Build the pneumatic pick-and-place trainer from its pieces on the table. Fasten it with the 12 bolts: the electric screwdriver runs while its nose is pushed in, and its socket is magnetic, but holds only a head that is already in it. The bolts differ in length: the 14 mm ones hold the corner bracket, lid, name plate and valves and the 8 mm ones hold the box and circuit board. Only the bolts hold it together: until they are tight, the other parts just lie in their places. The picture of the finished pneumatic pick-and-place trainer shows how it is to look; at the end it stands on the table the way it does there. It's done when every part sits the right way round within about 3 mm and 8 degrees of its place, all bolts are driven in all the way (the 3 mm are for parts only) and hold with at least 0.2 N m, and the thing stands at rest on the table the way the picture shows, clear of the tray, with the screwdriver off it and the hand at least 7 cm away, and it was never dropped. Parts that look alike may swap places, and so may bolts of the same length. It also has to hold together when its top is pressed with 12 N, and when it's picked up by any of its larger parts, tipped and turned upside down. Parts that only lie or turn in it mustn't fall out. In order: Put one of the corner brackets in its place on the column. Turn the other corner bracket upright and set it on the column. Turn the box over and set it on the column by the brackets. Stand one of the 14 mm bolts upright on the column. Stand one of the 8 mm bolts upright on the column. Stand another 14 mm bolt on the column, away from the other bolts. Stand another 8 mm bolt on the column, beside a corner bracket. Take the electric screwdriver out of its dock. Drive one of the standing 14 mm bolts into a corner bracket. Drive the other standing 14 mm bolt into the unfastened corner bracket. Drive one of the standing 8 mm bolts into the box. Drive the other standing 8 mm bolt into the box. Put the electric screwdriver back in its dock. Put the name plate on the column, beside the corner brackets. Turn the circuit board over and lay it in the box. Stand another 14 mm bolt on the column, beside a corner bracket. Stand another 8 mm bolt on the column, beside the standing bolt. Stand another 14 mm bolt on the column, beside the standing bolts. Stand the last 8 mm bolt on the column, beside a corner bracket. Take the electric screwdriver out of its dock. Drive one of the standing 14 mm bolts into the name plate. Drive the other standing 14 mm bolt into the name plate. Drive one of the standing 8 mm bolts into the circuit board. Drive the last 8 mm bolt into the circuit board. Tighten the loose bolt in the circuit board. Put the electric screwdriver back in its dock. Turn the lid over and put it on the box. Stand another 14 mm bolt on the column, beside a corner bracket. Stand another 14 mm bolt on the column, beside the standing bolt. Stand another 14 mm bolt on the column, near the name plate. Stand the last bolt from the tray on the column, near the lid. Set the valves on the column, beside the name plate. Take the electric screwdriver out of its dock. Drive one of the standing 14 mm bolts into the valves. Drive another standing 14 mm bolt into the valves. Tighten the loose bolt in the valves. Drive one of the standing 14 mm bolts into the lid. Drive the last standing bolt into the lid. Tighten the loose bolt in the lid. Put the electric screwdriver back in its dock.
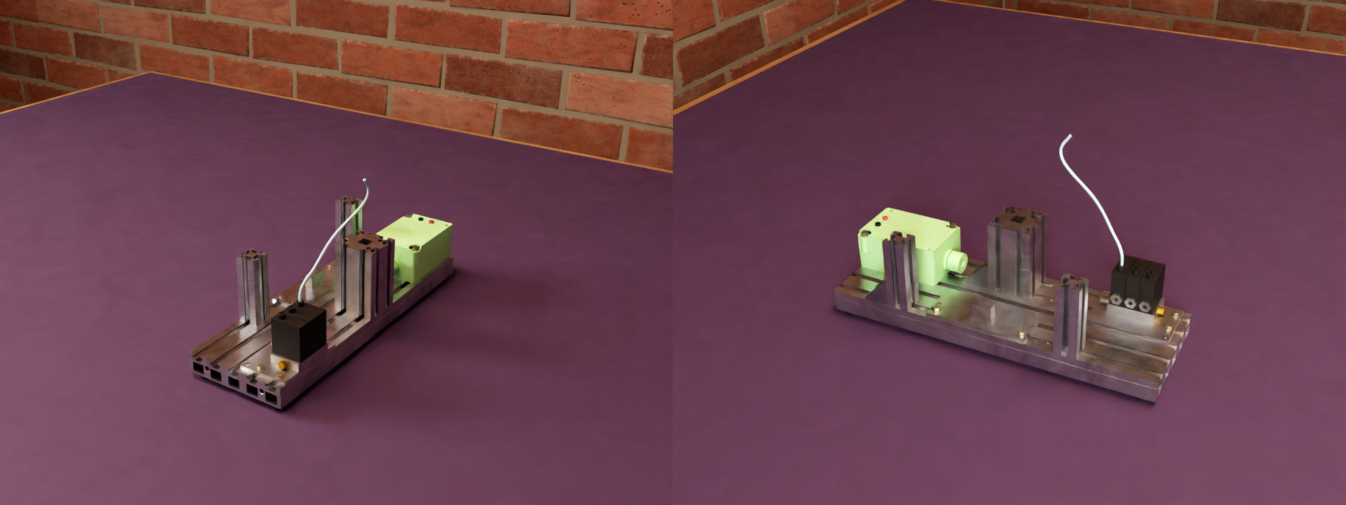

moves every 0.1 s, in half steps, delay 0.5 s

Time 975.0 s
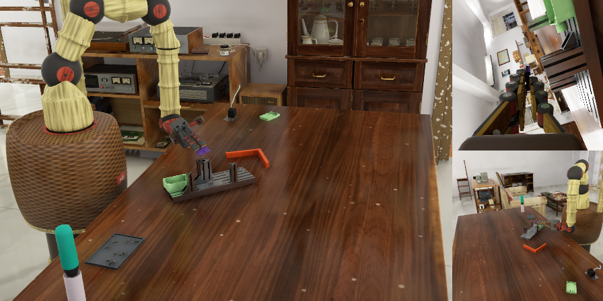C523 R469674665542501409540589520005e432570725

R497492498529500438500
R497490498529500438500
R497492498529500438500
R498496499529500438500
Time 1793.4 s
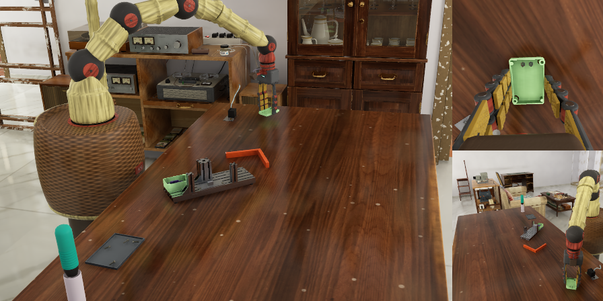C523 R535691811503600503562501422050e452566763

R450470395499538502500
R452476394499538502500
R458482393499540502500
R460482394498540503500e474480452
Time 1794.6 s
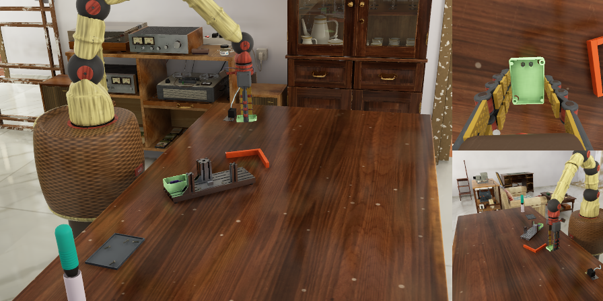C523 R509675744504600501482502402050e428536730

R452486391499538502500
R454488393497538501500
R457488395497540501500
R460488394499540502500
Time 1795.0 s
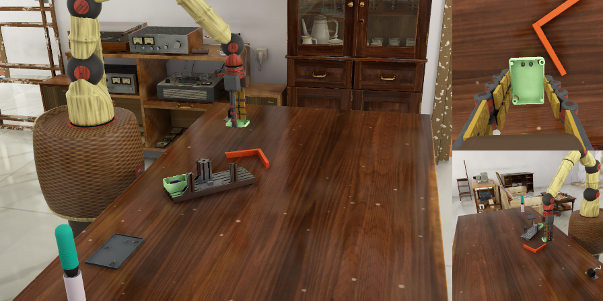C523 R500672721503600501456502410050e421531720

R460490390499538502500
R459494389498538503500
R457500390498538503500
R455506391499536502500
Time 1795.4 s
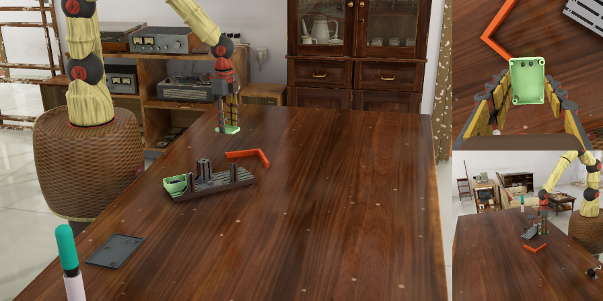C523 R491670699503600500433502426050e414528712

R457512395497530501500
R459516403
R469518424
R482520455
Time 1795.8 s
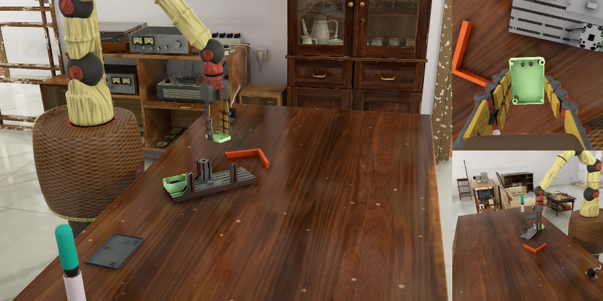C523 R484669680502600500417501444050e411527704

R494518484
R500510500
hold
hold
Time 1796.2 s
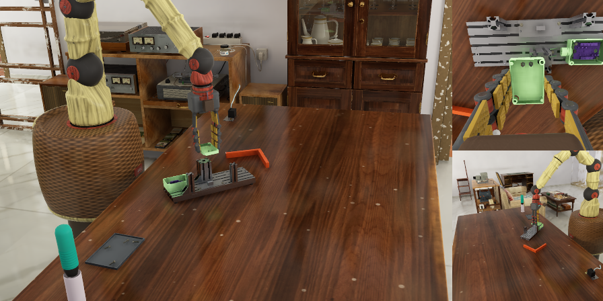C523 R476672659501600499409501458050e410529695

hold
hold
hold
hold
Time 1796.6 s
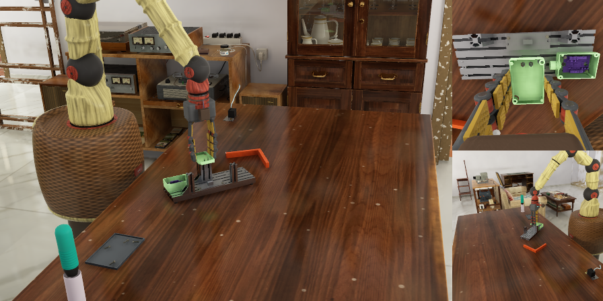C523 R475675656501600499409500458050e411530694

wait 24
R497498501500502500500
R498500503
R498502503
hold
R500500500
R500502500
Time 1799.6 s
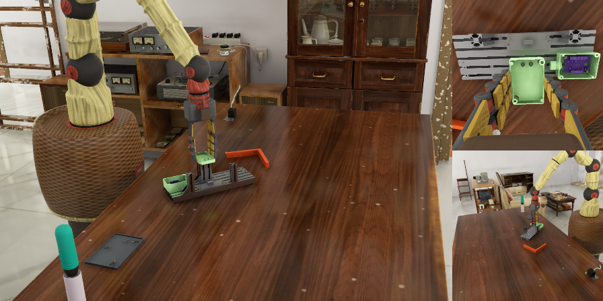C523 R475675656501600498409500458050e411530694

hold
R497502501
R497502501
R497496501
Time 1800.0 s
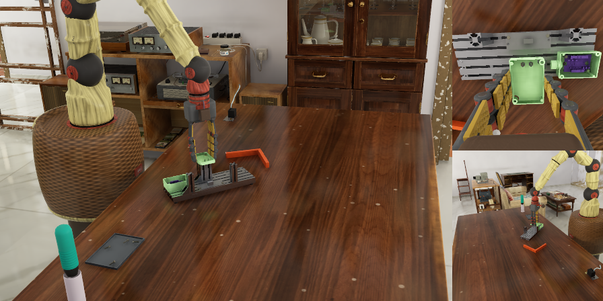C523 R475676656501600498409500459050e412531694

hold
hold
hold
hold
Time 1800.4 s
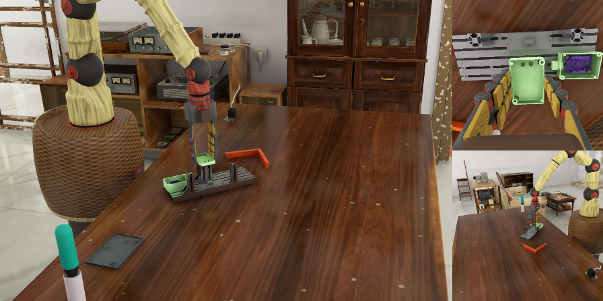C523 R475677656501600498409500459050e412531694

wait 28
R499498502500500500510
hold
hold
hold
hold
hold
hold
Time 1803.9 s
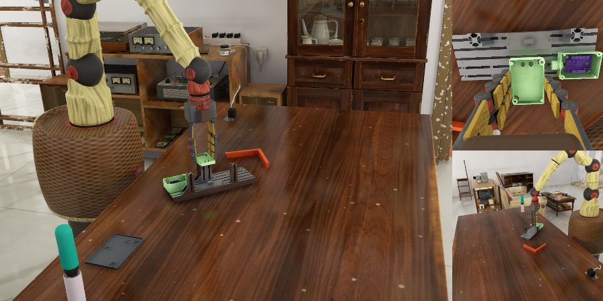C523 R475677656501600498409500459050e412531694

hold
hold
hold
hold
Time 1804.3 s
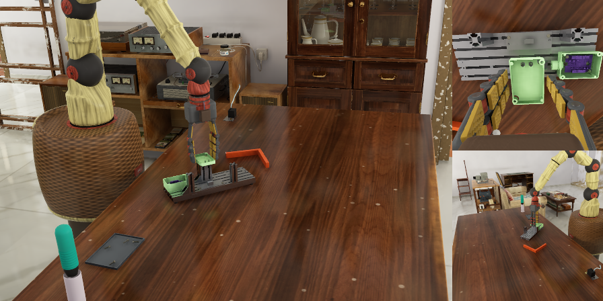C523 R475677656501600498409500459061e412531694

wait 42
R498486499
R498466499
R497450501498492499493
R494448506492474497500
R492460509485454497490
R494472508481440497500
R494480508477434499500
R496484507476432501494
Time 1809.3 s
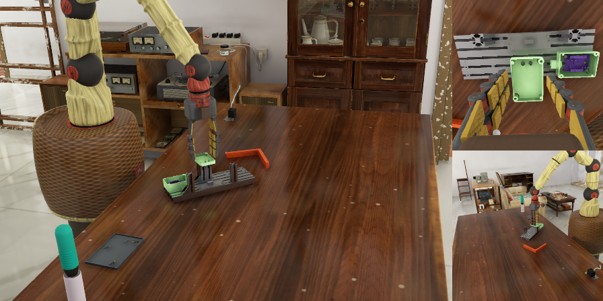C523 R475670656501600497411500455061e409528695

R494486508474432502495
R494486508473434504500
R493488510471434507497
R494490513470434509500
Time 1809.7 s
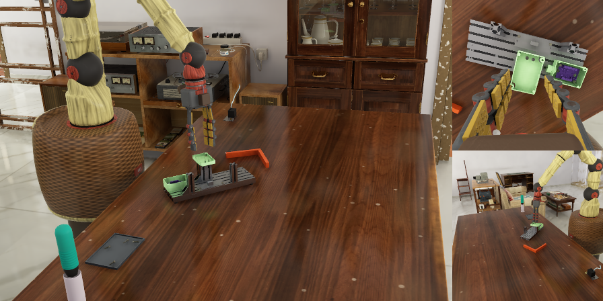C523 R474665658506599487433494426051e402524702

R496492514468436512500
R492494512468438515497
R493494510467438517494
R491496511466440518500
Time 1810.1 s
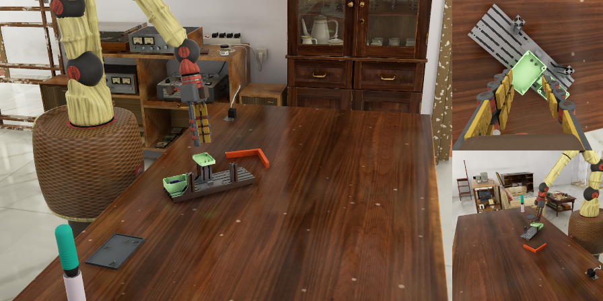C523 R473663660513595472475476406042e396522708

R491498513464440522500
R493500514463442523500
R494500513463444526495
R493502510462446528500
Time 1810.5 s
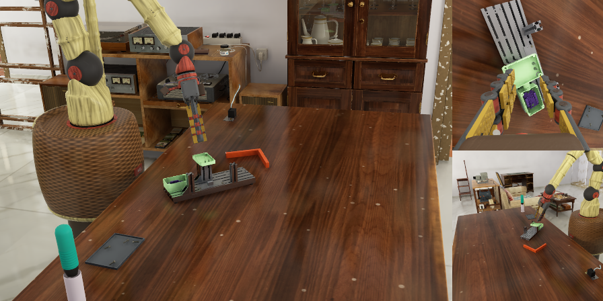C523 R471663663520589459521455413037e391523713

R493502510461446530500
R491504511460448531500
R492502512459450533495
R493504510458454535500
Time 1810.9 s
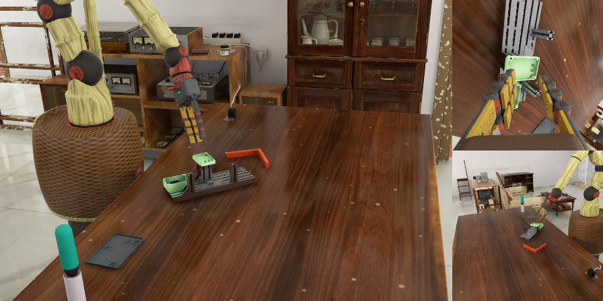C523 R469664666525580446561444444032e388527716

R493506510459456537497
R493508507457458539500
R493508507456458541500
R493508507455460542500
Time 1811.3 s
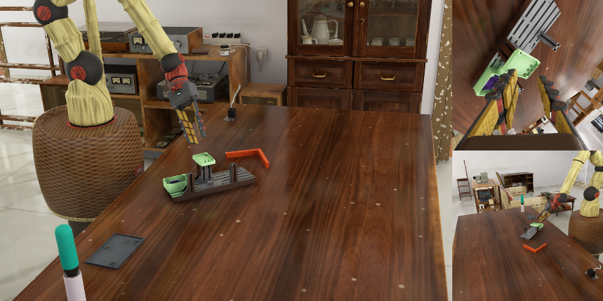C523 R467665668531570435586451488027e389530718

R492508509454464544500
R493508507454468544500
R493508507453470546500
R494508506453472546500
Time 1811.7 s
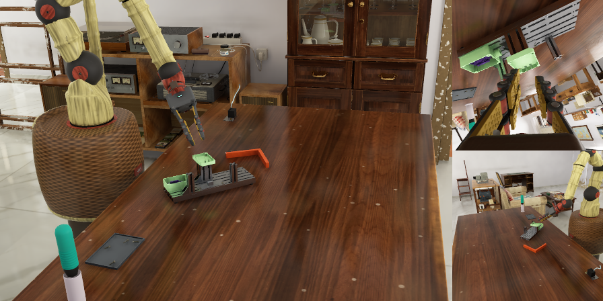C523 R466666669535556425593484532024e397533721

R494508506452474547500
R494510506452476547500
R494510506452478550500
R493510503451482552500
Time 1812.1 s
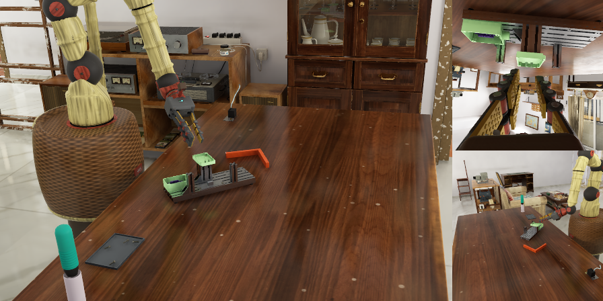C523 R465668670537543418584522550024e409539725

R495510504450486551500
R495512504450488551500
R497512505451490552500
R495512504451494552500
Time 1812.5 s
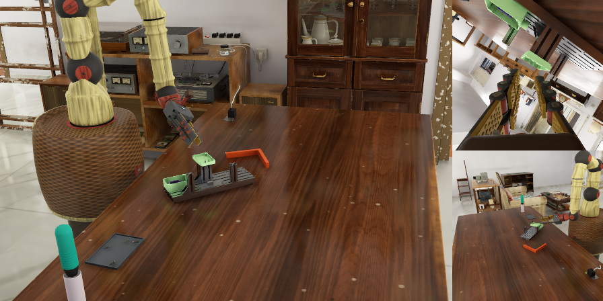C523 R465670672540526412555570546024e423548730

R493520503456496545500
R494538501470498531500e542580513
R499544494485498516500
R503528485493500507500
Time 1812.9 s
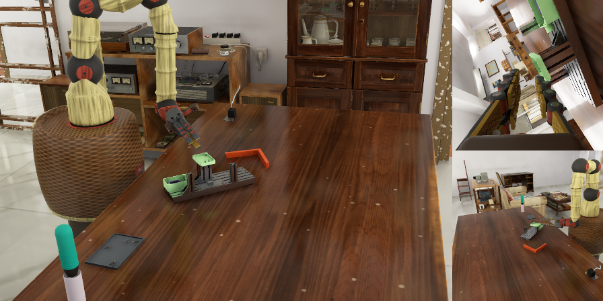C523 R465672673541510409520596519024e435561736

R505506482
R502500487
hold
hold
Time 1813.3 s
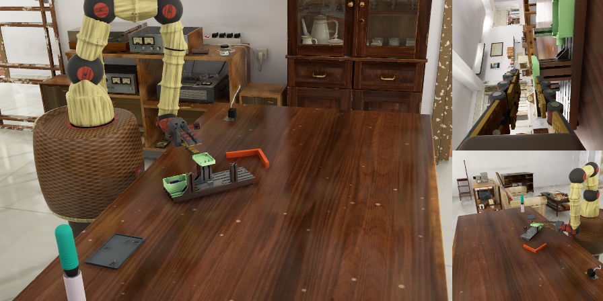C523 R465679673541501409501600501024e444576738

hold
hold
hold
hold
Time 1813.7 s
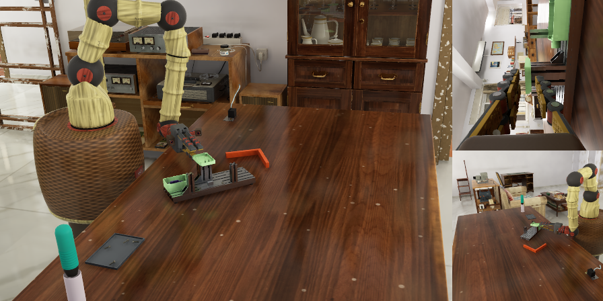C523 R465680671541500409500600500024e446578736

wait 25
R501498496
R509498487
R513498477
R512498472
R507498478
R502496489
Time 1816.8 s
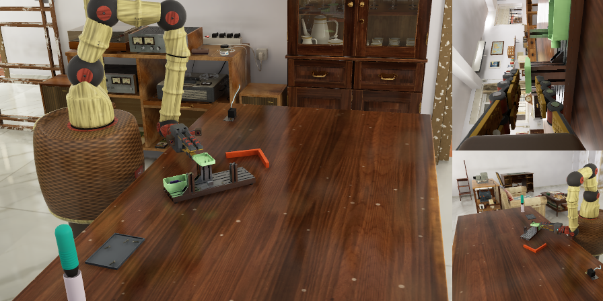C523 R466680671541500409500600500024e446578736

R499496497
R497496498501500498476
R497498498
hold
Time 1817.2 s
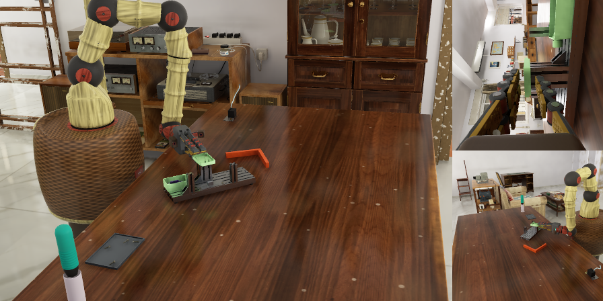C523 R469680666541500409500600500024e447578730

hold
hold
hold
hold
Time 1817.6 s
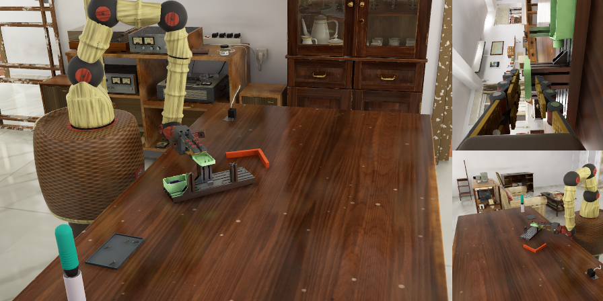C523 R469680666541500409500600500024e447577730

hold
hold
hold
hold
